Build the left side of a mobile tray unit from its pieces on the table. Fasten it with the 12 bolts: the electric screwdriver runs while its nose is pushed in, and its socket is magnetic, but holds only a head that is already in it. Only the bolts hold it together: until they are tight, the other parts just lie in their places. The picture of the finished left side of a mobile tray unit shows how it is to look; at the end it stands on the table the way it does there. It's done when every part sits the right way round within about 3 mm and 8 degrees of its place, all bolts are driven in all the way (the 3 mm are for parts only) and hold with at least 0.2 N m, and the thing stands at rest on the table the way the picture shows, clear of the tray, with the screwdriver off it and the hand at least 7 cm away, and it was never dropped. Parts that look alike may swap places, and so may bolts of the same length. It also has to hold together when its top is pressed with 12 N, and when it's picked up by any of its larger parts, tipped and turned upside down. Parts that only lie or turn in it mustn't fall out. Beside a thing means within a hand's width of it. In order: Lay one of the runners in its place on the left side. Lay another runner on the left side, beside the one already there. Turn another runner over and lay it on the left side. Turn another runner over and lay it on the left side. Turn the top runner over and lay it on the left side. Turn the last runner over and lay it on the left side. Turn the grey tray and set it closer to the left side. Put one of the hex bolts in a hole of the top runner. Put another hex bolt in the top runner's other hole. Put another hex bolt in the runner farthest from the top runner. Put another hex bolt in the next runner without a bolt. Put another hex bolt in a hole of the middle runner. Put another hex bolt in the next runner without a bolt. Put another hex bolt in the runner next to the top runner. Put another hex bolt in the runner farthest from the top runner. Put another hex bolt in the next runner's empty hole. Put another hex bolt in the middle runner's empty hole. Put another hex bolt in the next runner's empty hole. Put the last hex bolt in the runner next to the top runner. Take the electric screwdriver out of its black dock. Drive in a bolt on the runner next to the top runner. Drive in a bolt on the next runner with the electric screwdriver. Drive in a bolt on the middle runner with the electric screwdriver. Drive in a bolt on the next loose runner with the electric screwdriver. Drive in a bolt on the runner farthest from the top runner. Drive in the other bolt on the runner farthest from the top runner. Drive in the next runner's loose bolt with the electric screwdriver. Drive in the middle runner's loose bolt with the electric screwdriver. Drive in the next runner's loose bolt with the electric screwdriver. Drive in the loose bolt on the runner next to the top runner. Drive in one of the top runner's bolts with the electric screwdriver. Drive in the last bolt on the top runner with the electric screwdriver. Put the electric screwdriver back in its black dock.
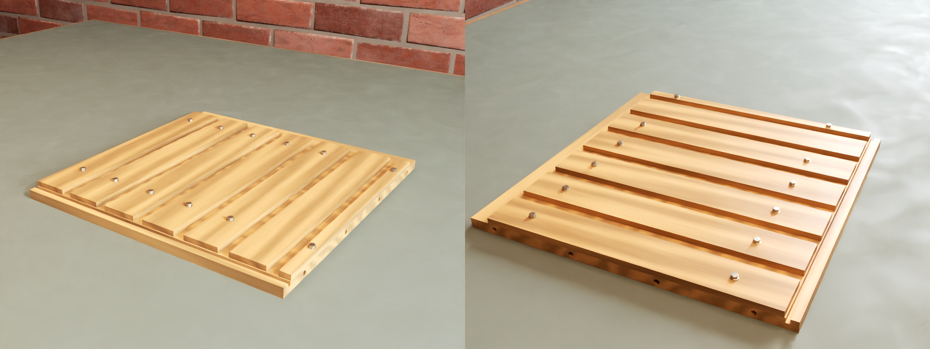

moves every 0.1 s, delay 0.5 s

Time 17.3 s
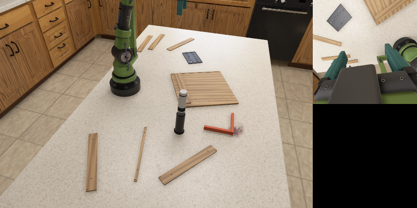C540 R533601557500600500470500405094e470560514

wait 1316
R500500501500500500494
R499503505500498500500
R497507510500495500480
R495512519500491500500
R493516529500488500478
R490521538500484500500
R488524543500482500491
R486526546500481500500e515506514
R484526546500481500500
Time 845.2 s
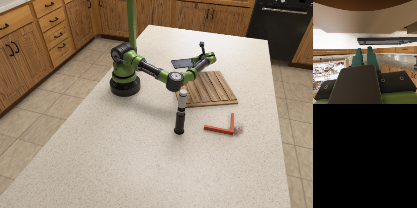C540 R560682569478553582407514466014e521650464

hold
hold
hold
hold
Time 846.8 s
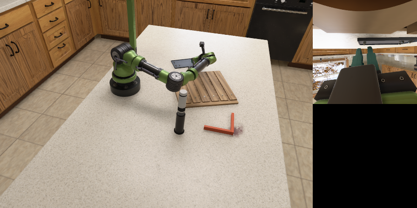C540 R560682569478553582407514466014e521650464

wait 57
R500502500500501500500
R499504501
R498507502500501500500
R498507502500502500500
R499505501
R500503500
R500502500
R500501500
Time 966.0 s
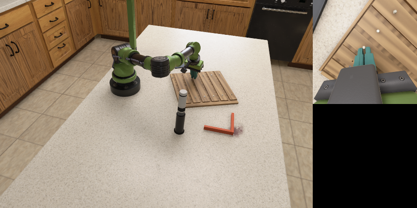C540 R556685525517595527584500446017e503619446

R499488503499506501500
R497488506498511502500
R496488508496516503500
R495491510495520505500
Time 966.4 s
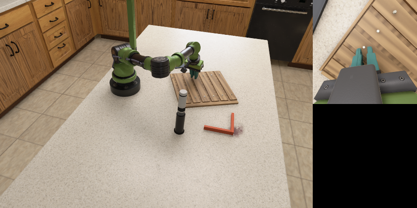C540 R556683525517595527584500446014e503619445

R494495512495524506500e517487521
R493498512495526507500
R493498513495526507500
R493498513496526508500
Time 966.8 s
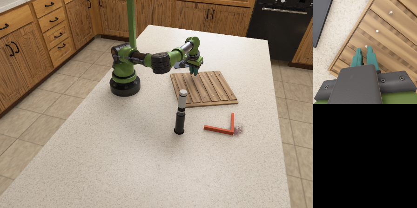C540 R555678527519596521575500434014e505613449

R492498513497527508500e515497521
R492499514498527508500
R492500515499526508500
R492500515500526509500
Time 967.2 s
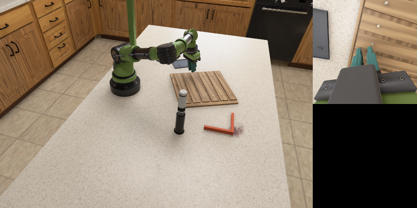C540 R552677532514599507546500411014e512607459

R491500515501526509500e511509511
R491500515501526509500
R492500515502526508500
R492500516503526508500e507513503
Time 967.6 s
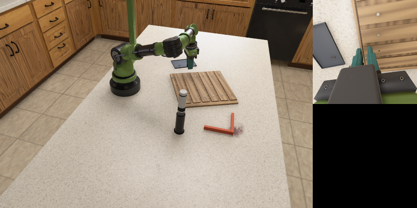C540 R549676538504600500508500400014e518607467

R492501517504526507500
R492502517504526507500
R493502518505526507500e504519498
R494502518506526506500
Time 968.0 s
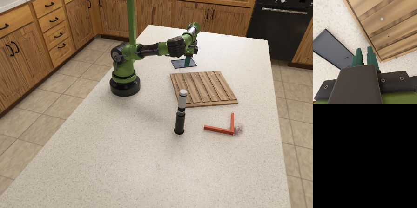C540 R545676545491600503470500405014e522610471

R494502518506526506500
R494502518507527505500e500522492
R494503518508527505500
R495505516507525504500
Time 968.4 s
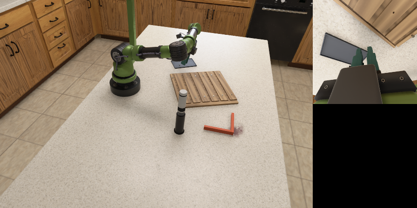C540 R542677552484598513436500423014e524617472

R497508515506522503500
R498509512506517501500e499520495
R498510508504513501500
R499509505502508501500
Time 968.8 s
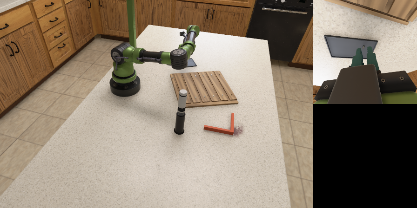C540 R539678560484594530411500454014e524626469

R500508502501503500500
R500505500
hold
hold
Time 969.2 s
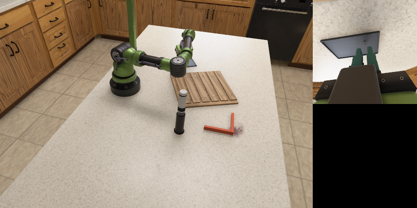C540 R538682565491591541402500480014e524634467

hold
hold
hold
hold
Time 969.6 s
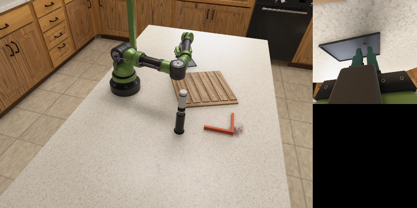C540 R538684566492591541402500481014e524635466

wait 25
R500501500
R499503500
R499505501
R499507501
R499507501
R499506500
hold
R500501500
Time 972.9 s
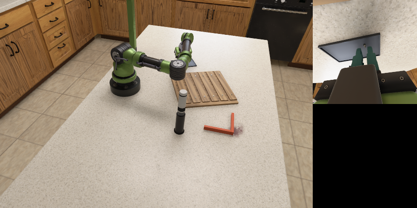C540 R538685566492591541402500481014e524636466

R500500500500500500486
hold
hold
hold
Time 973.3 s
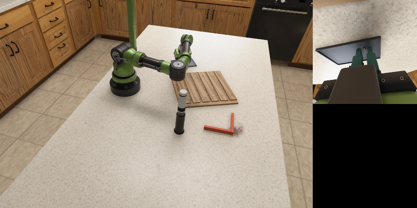C540 R538687566492591541402500481014e524637466

hold
hold
hold
hold
hold
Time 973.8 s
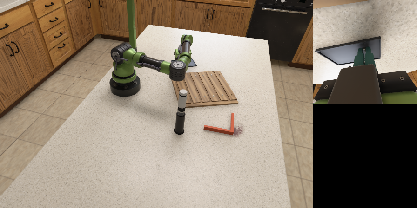C540 R538687566492591541402500481006e524637466

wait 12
R500499500
R501496501
R502494501500498500500
R503495502500496500500
R505497502500495500500
R505500503500495500500
R504503503500495500500
R502506502
R502505501500499500500
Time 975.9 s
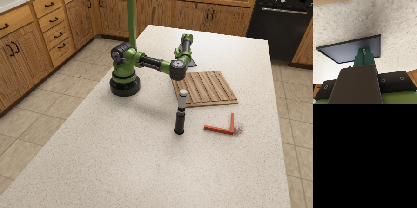C540 R538686566491591541402500479006e524635467

hold
hold
R500500500
hold
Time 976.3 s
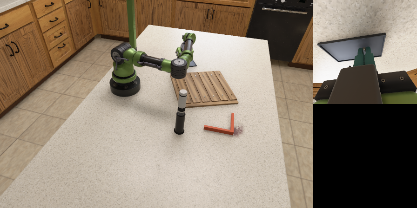C540 R540686567488591540404500472006e525635469

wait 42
R500500500500500500514
R500500500500500500508
hold
hold
hold
hold
hold
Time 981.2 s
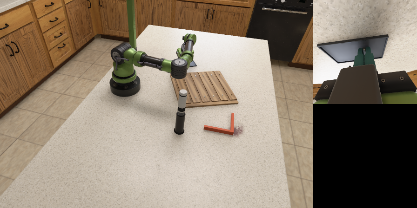C540 R540687568488591540404500472006e526636469

hold
R500498500
R500496500e500502500
R500496501
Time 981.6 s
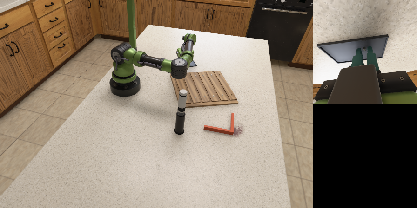C540 R540687568488591540404500472014e526636469

R500496501
R500496500
R499497499
hold
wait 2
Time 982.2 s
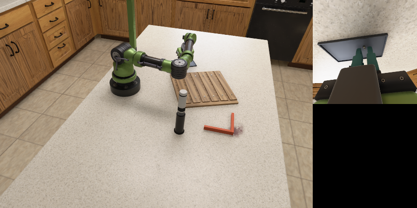C540 R540686568488591540404500472014e526636470

hold
hold
hold
hold
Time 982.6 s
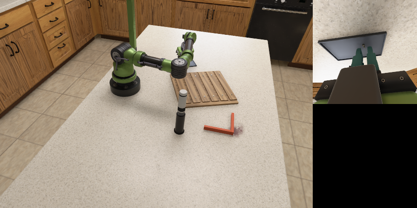C540 R540685568488591540404500472014e526635469

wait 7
Re500494500
Re499477501
Re498461503
Re496454506
Re494454509
Re493456513
Re492458516
Re491461518
Re490464520
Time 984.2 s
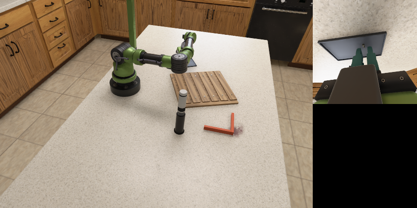C540 R540685568488591540404500472014e525621471

Re490467521
Re490471522
Re490474523
Re489476523
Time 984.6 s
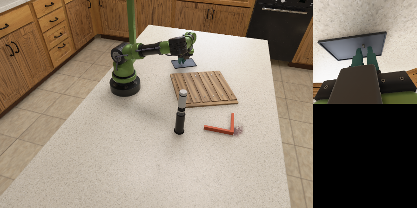C540 R540685567488591540404500472014e521603477

Re489479523
Re490482523
Re490484523
Re490485524
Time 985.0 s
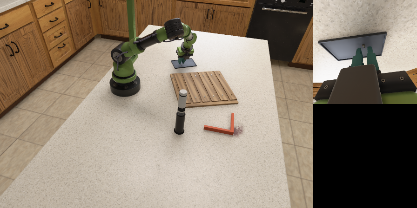C540 R540685567488591540404500472014e517590486

Re490487524
Re490489523
Re490490523
Re491492520
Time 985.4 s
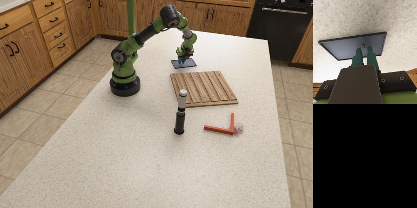C540 R540685567488591540404500472014e512582496

hold
R500500500
R500500500
hold
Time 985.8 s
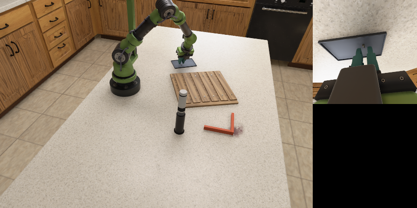C540 R540685567488591540404500472014e508577506

hold
hold
hold
hold
hold
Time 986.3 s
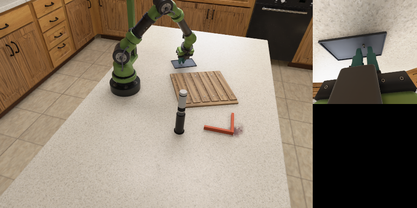C540 R540684567488591540404500472014e507576508

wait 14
R500500500502500501500
R500499500506500501500
R501499499510500503500
R502499499514500504500
R502498499518500505500
R502498498521501506500
R502498498520501505500
R502498498517501504500
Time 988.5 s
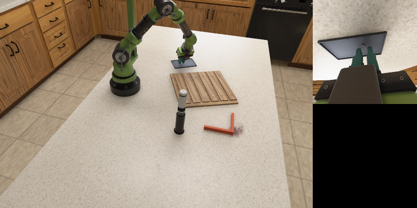C540 R540684567486587547404500472014e509578504

R501498499512500503500
R501499499508500502500
R501500500504500501500
hold
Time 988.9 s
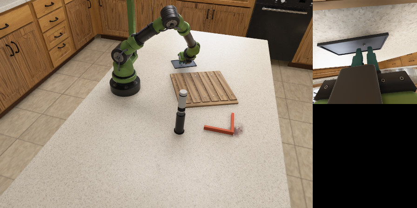C540 R541683567480567571404500473014e515588487

R500500500
hold
hold
hold
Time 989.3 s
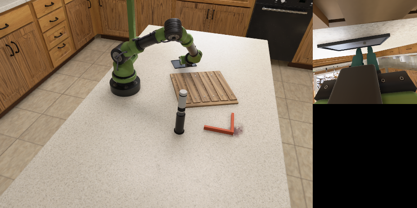C540 R541683566478559578404501473014e517595479

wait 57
R499501500
R498503500
R498506501500499500500
R498508501
R498507501500499500500
R499504500
R500502500
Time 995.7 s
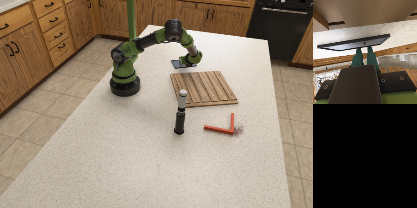C540 R541684566478559578404500473014e517595479

hold
R500501500500500500486
hold
hold
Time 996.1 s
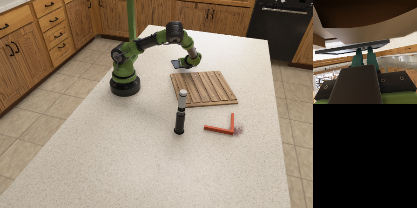C540 R540686567477559578404500472014e519597479

hold
hold
hold
hold
hold
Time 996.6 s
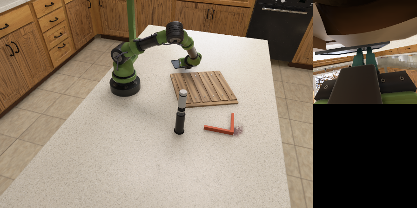C540 R540686567477559578404500472006e519597479

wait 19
R500500500
R500496500
R500492500499500500500
R501487498497500499500
R501485495494500498500
R501484489489500497500
R502487484484500496500
R503492480479501495500
R503496477477501494500
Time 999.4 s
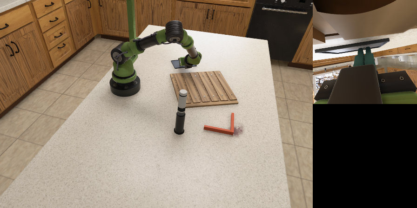C540 R540684567477560577404500472006e517594480

R502497474475501493500
R502498473474501493500
R503499473474501493500
R504500473474501494500
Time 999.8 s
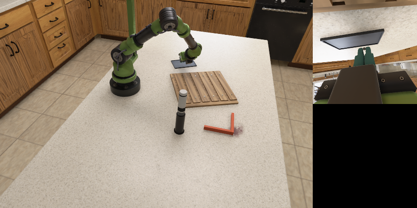C540 R541678561481574565404500472006e508579490

R503500473474501494500
R503500472474501493500
R503501472474501493500
R503502473475501494500
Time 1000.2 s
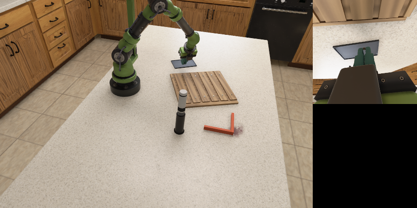C540 R542677550491594534403500474006e497569504

R502505476478501495500
R501507481482501496500
R501509486487501497500
R501509491492501498500
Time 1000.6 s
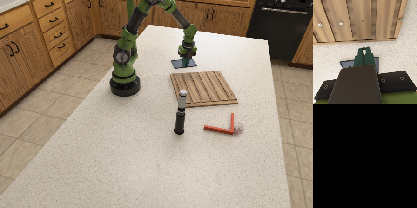C540 R544677537502600492403500476006e492567514

R500509496496500499500
R500507500
hold
R500501500
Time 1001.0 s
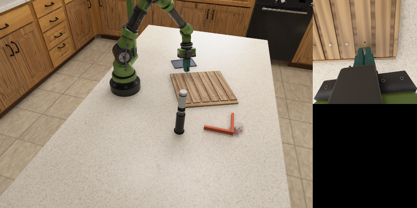C540 R545679529508594468403500477006e493569522

hold
hold
hold
hold
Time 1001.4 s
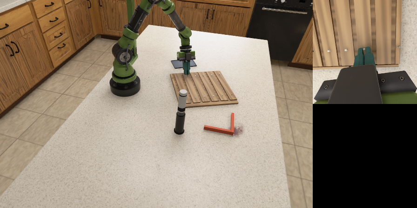C540 R545682528509592463403500477006e495571524

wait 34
R500501500500500501500
R500503500
R500504500
R500503501
R500503501
hold
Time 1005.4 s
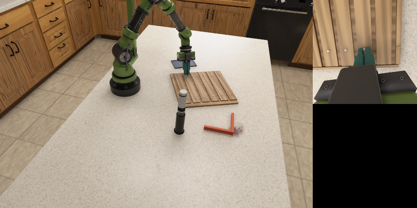C540 R545682528508592463403500477006e495571524

R500502500
hold
hold
hold
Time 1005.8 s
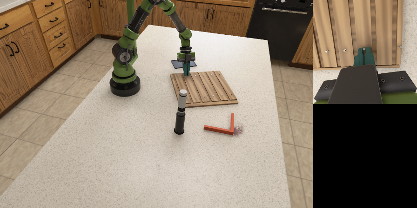C540 R545684528508592463403499477006e496572524

hold
hold
hold
hold
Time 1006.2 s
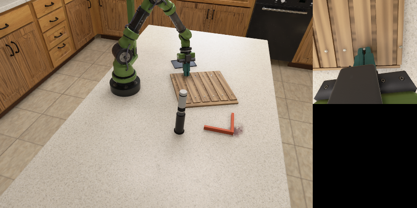C540 R545684528508592463403500477006e497572524

hold
hold
hold
hold
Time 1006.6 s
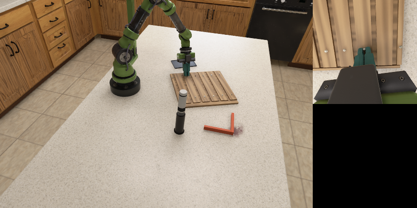C540 R545684528508592463403500477006e497572524

hold
hold
hold
hold
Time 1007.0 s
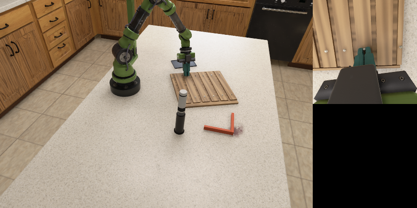C540 R545684528508592463403500477006e497572524

hold
hold
hold
hold
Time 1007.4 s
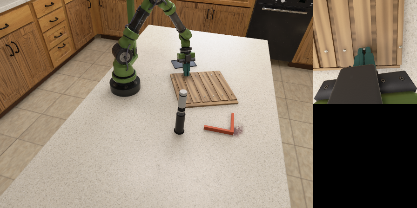C540 R545684528508592463403500477006e497572524

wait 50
R500500500500500500514
R500500500500500500508
hold
hold
hold
hold
R500499500
R500497500
R500494500
R500488500
R501481499
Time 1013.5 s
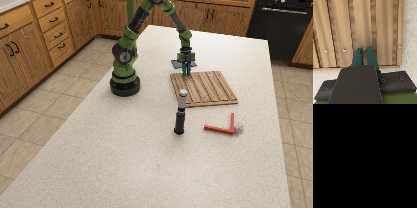C540 R545684528508592463403500477014e497572524

R500475498
R499471496499501500515
R497469489
R496470481498502500533
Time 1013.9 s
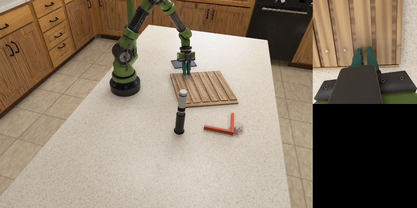C540 R545681528508592463403500477014e495571523

R494474470496502500500
R492478461495503499523
R490480455494503499500
R489482452494504499500
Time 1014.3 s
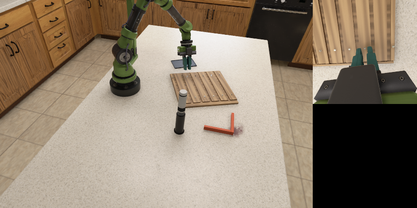C540 R545670525508592462403500478021e488566519

R489484450493504499500
R488485449493504499500
R488486449493503499500
R489486448494503499500
